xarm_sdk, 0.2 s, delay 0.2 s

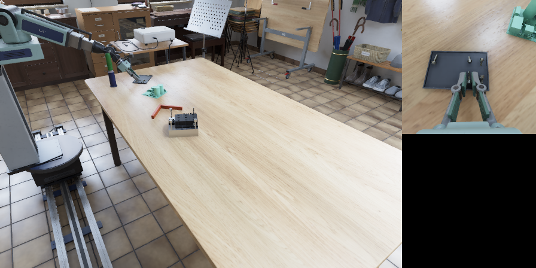R 646 -286 785, 55 -40 -73, -59 -81 0, 11. Base. Camera 115 -1930 1428, 45 70 -55, 84 -54 1
arm.set_servo_cartesian([646.1, -285.7, 784.8, 179.8, -42.9, -36.1])
arm.set_gripper_position(98)
base.move(0.0, 0.0, 0.0)

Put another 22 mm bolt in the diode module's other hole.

arm.set_servo_cartesian([646.2, -285.7, 794.8, 179.8, -42.9, -36.1])
arm.set_gripper_position(64)
